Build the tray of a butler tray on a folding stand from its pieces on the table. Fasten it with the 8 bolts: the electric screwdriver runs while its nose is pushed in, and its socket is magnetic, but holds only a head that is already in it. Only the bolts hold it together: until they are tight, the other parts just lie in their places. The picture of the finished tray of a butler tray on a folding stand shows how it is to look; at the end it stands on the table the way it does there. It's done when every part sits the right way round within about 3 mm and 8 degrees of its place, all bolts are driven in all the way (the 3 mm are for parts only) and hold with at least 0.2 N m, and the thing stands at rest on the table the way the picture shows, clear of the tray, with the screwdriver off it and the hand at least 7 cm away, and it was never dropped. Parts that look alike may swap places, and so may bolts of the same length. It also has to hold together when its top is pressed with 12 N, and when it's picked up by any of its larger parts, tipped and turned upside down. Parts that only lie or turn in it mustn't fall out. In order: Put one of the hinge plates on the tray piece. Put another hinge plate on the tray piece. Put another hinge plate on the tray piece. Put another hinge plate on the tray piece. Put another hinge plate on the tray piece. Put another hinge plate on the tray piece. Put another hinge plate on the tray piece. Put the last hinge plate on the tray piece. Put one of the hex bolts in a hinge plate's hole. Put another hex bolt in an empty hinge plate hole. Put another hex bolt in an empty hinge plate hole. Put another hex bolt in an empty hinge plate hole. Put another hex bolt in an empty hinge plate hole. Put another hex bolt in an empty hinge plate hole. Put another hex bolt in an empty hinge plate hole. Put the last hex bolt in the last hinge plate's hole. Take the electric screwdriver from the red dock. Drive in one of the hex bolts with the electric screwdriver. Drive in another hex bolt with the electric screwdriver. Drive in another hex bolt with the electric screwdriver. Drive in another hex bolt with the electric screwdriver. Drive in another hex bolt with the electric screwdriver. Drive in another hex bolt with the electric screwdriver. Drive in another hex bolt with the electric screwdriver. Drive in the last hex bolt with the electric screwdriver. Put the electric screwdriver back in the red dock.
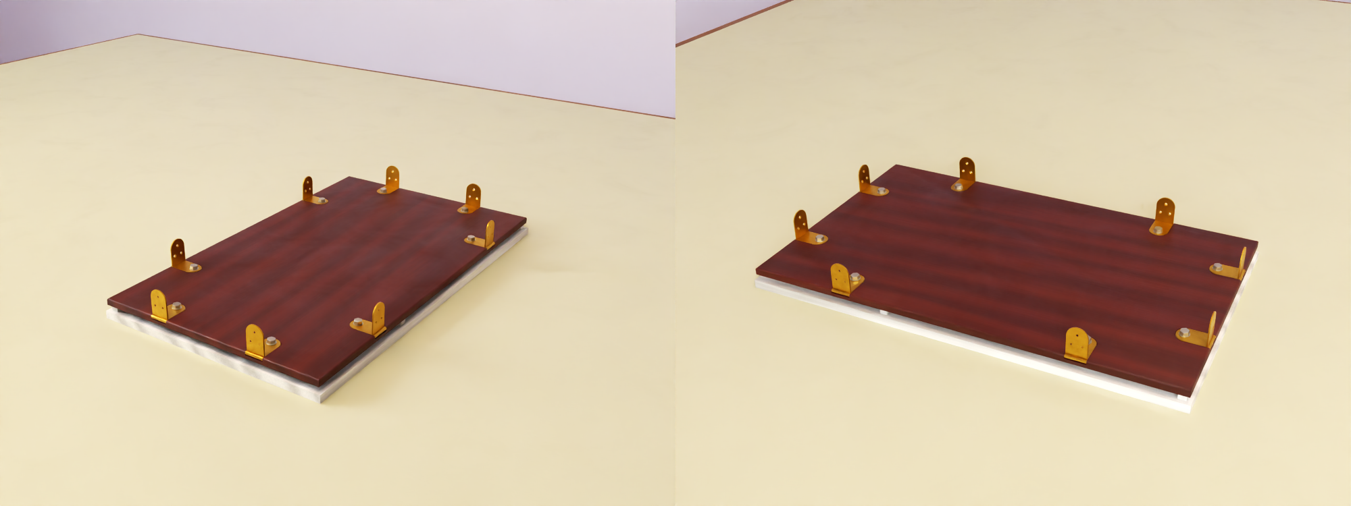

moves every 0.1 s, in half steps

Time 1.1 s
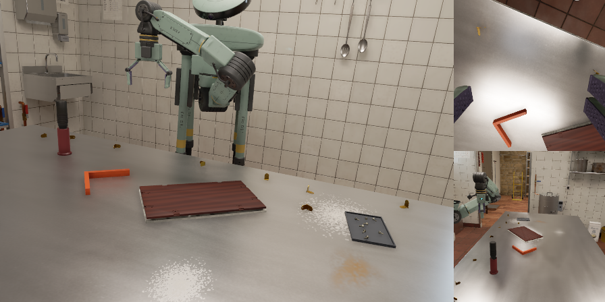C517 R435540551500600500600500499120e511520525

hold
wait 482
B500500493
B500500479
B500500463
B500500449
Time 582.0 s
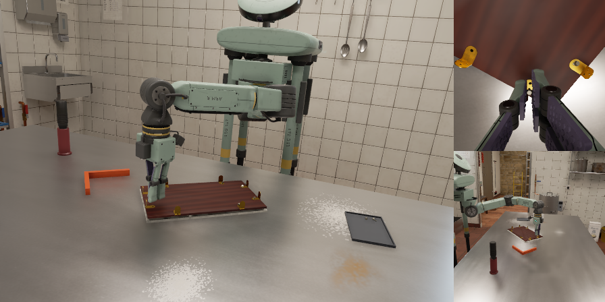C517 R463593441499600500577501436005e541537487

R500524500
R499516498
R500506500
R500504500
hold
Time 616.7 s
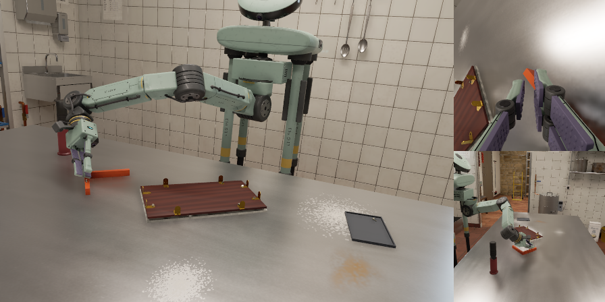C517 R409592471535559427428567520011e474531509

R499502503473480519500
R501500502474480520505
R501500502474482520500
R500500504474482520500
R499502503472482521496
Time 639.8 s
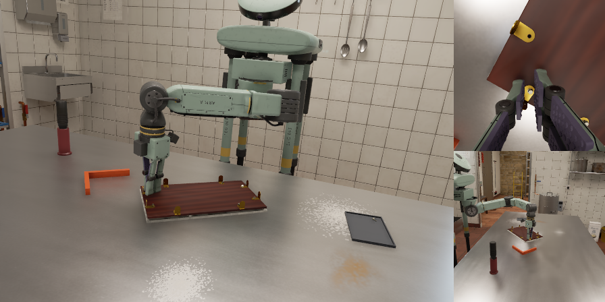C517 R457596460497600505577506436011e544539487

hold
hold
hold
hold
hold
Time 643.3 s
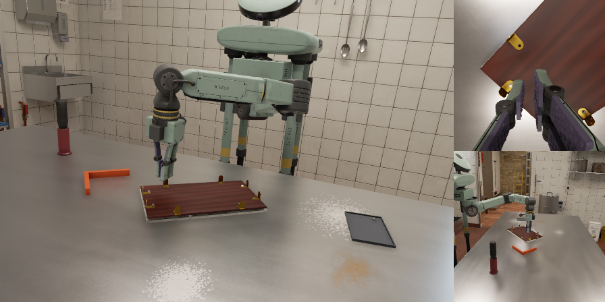C517 R466585459497600504592505461011e552532490

R545492497502462499500
R546492499501462497500
R547492501501462497500
R548494498501460497500
R547496497501460497500e533482520
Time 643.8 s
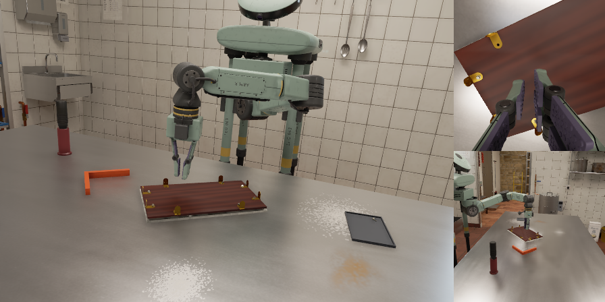C517 R479583459497600503600503496011e563529494

R547500497501462497500
R549502496501462497500
R547500497502462499500
R548498498502460499500
R547498497501462497500
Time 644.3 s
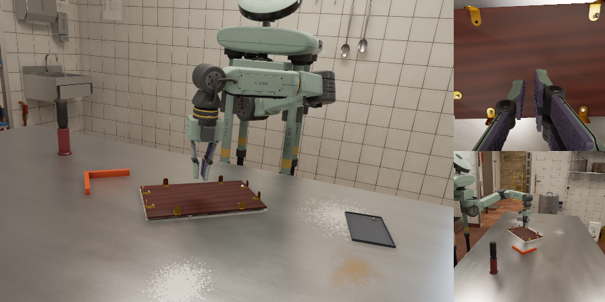C517 R491583458497600503595502531011e572526500

R548502494501460497500
R550504493501460497500
R549502496501460497500
R549500496501462497500e531504519
R549498496502462499500e533518516
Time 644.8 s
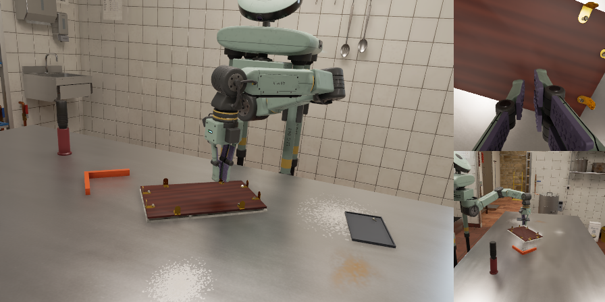C517 R504583457498600503578500563011e581524505

R549498496502462499500
R549500498499460498500
R549500498499460498500
R549500496501462497500
R548500494501462497500
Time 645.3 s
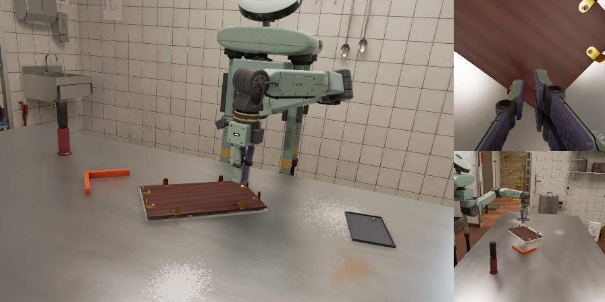C517 R517583456498600503550499586011e589525512

R549498496501460497500
R547498497502462499500
R547500497500462500500e522504521
R546502495499460498500e527524516
R547502497501460497500
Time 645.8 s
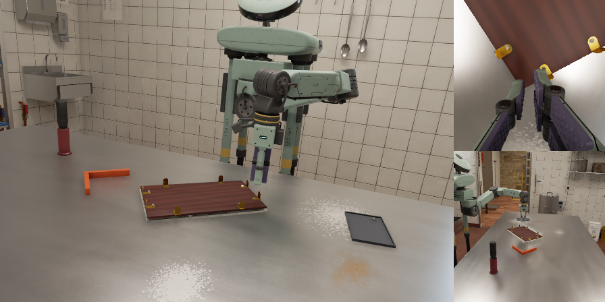C517 R530583455498600502516498599011e595525518

R549502496501462497500
R548498498499462498500
R550498499499460498500
R548500498500462500500
R547502497502460499500
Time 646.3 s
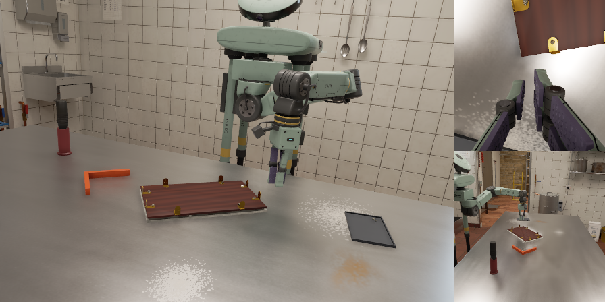C517 R542583454498600502480498598011e600524524

R547500497501460497500
R547498497499462498500
R549498498499462498500
R549500496500462500500e513502518
R549500496500460500500e517522514
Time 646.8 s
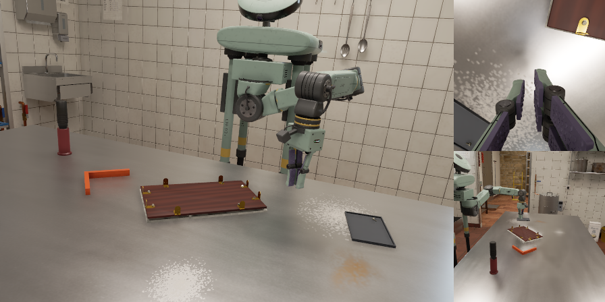C517 R555583453498600501446498584011e603523530

R549500496499460498500e518526512
R549500496501462497500
R549500496501462497500
R549502498500460500500
R548502500499460498500
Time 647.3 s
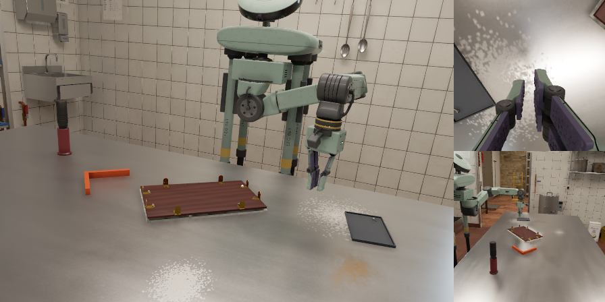C517 R568583452499600501420498559011e607526534

R548500498499462498500
R547500497499462498500
R549500496500460500500
R549500496500460500500
R548502498499462498500
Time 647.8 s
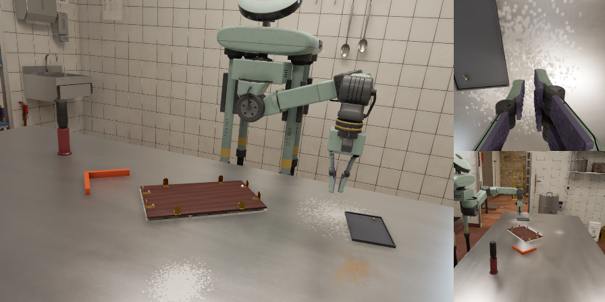C517 R581583452499600501404499527011e608525538

R546504499499462498500
R545508497500460500500
R545512497500460500500
R543516498499462498500
R542518496499462498500
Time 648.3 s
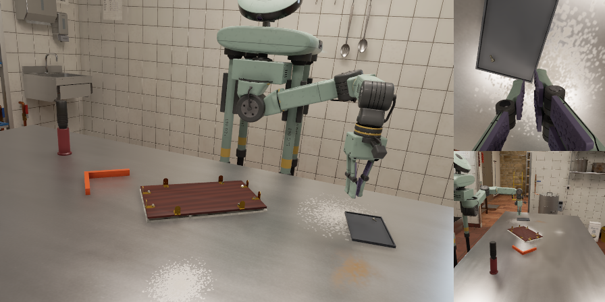C517 R593585451499600500400499491011e610525540

R540520497500462500500
R540524497500460500500
R538524496499462498500
R531522497499466498500
R525520498499472498500
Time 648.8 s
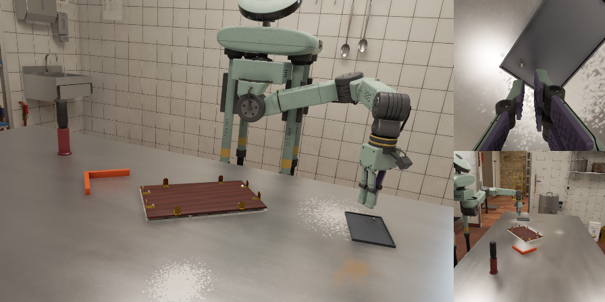C517 R603591450500600500409500458011e611527541

R517514499500482500500
R506506499500492500500
hold
hold
hold
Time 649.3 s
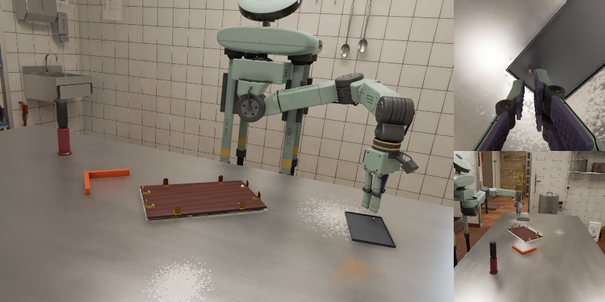C517 R605593450500600500413500450011e611528540

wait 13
R501502497
R503512492
R503524488
R503526488
R503518492
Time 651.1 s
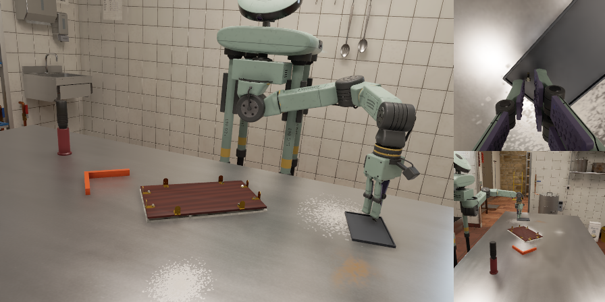C517 R606597448500600500413500450011e611530538

R502512495
R499510498
R494508496
R491502495500500500505
R492494497
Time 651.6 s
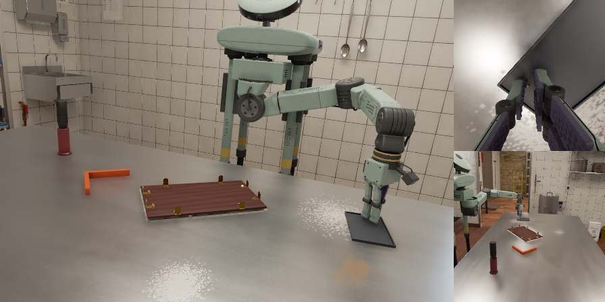C517 R605599447500600500413500450013e610531537

R495484502
R496472506
R497466508
R496476506
hold
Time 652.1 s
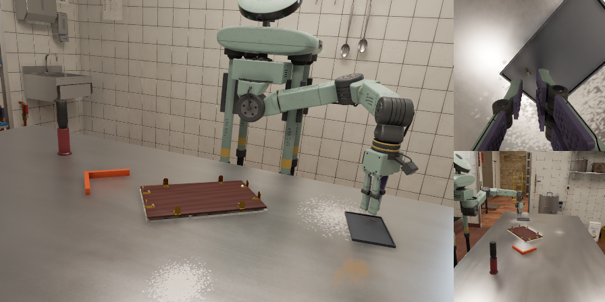C517 R604593448500600500413500450016e610528538

hold
hold
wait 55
R500496500
R500486500
R500480500500498500503
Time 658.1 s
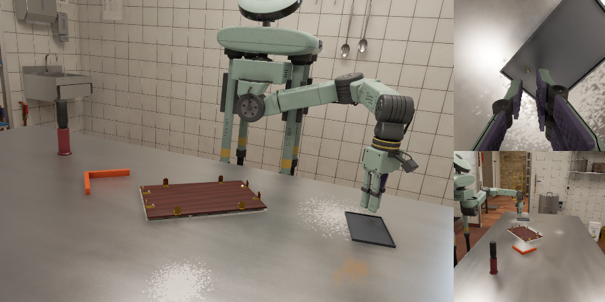C517 R604591448500600500413500450016e610527538

R500482500500488500500
R497492499500476500495
R496502500500468500500
R496510500500464500493
R496512500500464500500
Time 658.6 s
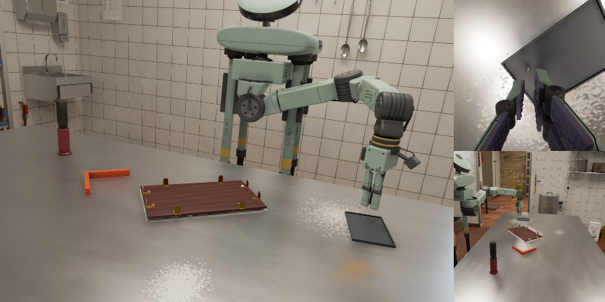C517 R603591448500600500429500430011e609525539

R496514500500464500500
R498512501500468500500
R499508503500476500500
R501504502500488500500
R500500500500496500503
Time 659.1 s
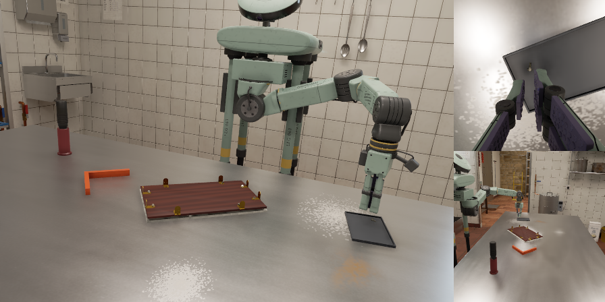C517 R603593449500600500445500416011e609525539

hold
R500500500500500500497
hold
hold
hold
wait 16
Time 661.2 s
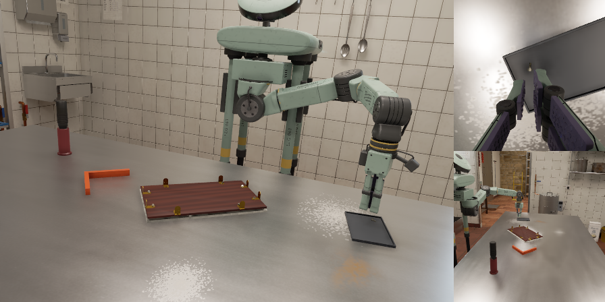C517 R603593449500600500445500416010e609525539

R500500500500500500505
R503510497500508500500
R506524493500516500500
R508530494500514500497
R505526498500510500500
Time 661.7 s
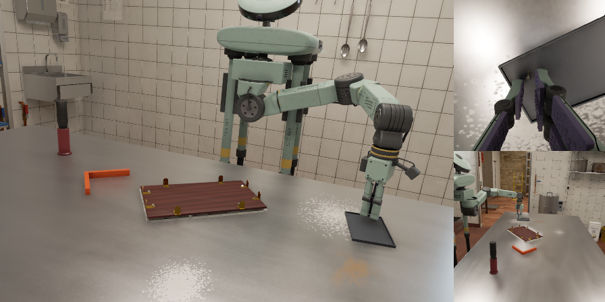C517 R604598448500600500438500421011e609528537

R502518499
R500514500
R500510500
hold
hold
R500500500500500500494
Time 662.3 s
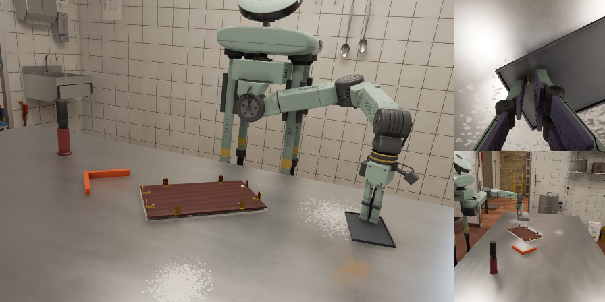C517 R604600447500600500437500422011e610529537

R500500500500500500494
R500500500500500500491
hold
hold
hold
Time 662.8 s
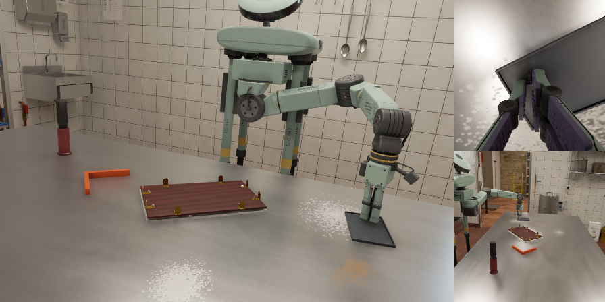C517 R604600447500600500437500422006e610529537

hold
hold
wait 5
R500484500
R499464503
R480448505500502500500
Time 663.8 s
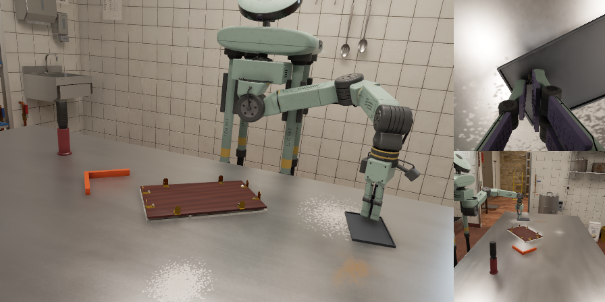C517 R604597448500600500437500422006e609527538

R454444505500504500500e493478503
R424452506500506500500e497492497
R400464507500506500500
R393482511502506499500e495508485
R396490512502506499500e496516482
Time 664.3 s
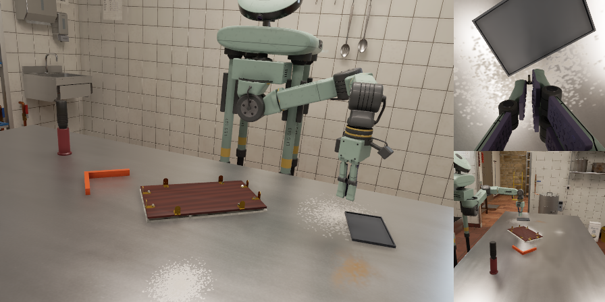C517 R583586450501600500433500425006e608524537

R400496512501506502500
R397496511501506502500
R392500513501508502500
R390506514501508502500
R392506513501506502500e481520458
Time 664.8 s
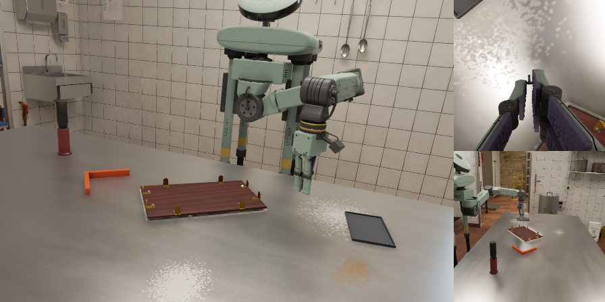C517 R556586453500600500429500430006e603524530

R389502512500506500500e478526451
R394500512500506500500
R399496514500506500500
R396496513501508502500
R394494512501508502500
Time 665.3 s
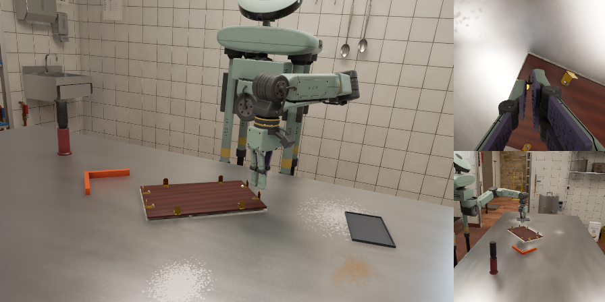C517 R527585457500600500425500434006e594525517

R396496512501506502500
R396500513498506501500
R396502513498508501500
R395502516500508500500
R396498513501506502500e431504454
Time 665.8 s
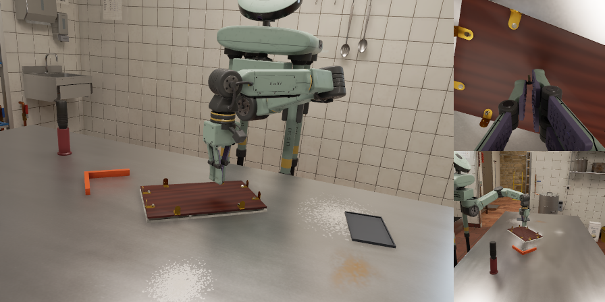C517 R500585460501600500421501439006e578523504

R394496512501506502500e429528449
R390496514501506502500e423532449
R390500514498506501500
R394500512498506501500
R397500511498508501500
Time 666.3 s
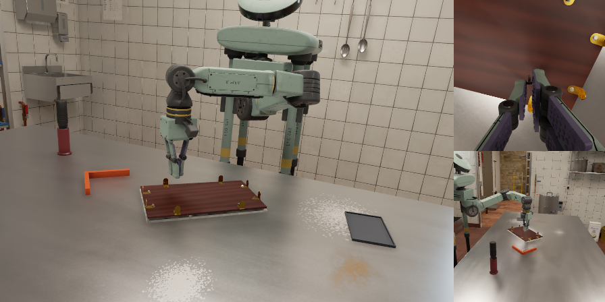C517 R471585464500600500417500444006e556527493

R397500509500508500500
R392502509498506501500
R393504511499506503500
R392506513499506503500
R394504512498506501500
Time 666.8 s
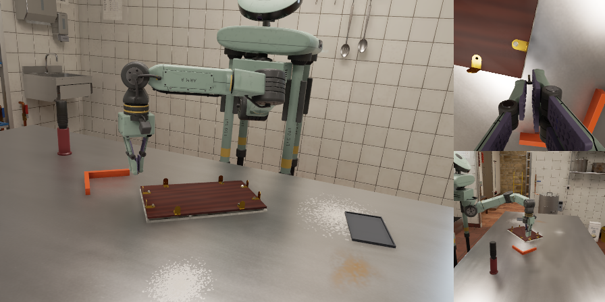C517 R443585466500600501414501449006e530528489

R396502512498508501500
R406506511
R413512511499506503500
R423520508498506501500
R429526508498506501500
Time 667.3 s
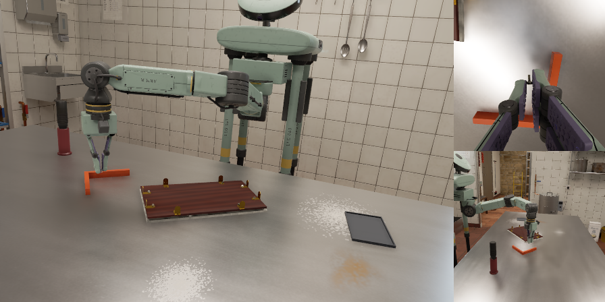C517 R418588470500600500411501454006e505531492

R443526506
R456522504499502503500
R475514502501502502500
R489508500500502500500
hold
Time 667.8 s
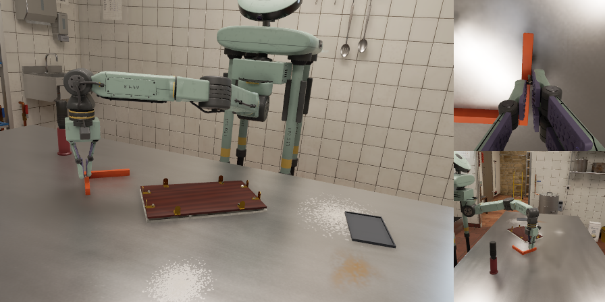C517 R408593471500600500410500456006e495535495

hold
hold
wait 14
R504504498
R506510493
R506514493
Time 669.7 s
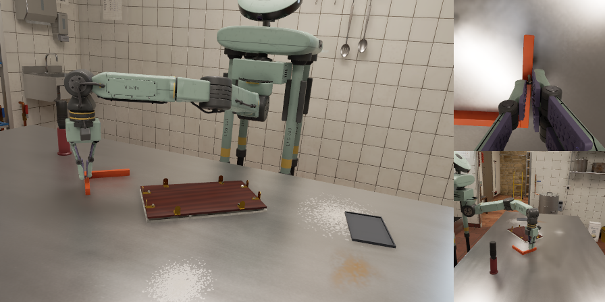C517 R409594470500600500410500456006e496536494

R502512495
R499510498
R500508500
hold
R500502500
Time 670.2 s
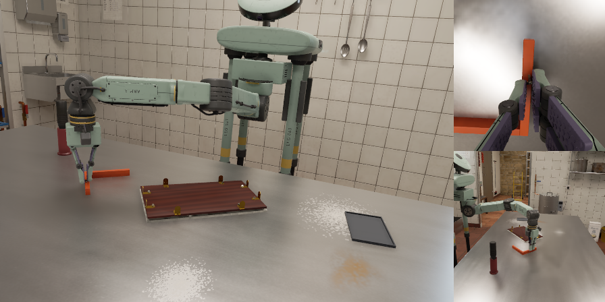C517 R409596470500600500410500456006e496537494

hold
hold
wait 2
R500502500500500500515
R500502500500500500504
hold
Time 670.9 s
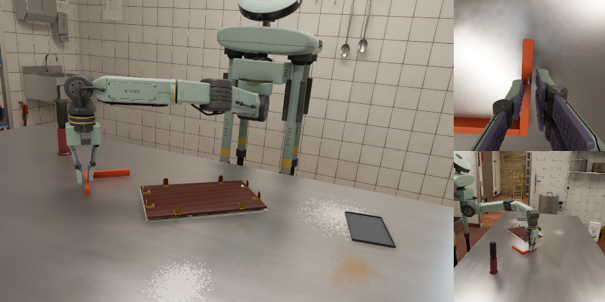C517 R409596470500600500410500456013e496537494

hold
hold
hold
R500498500
R500492500
R502488499495500498505
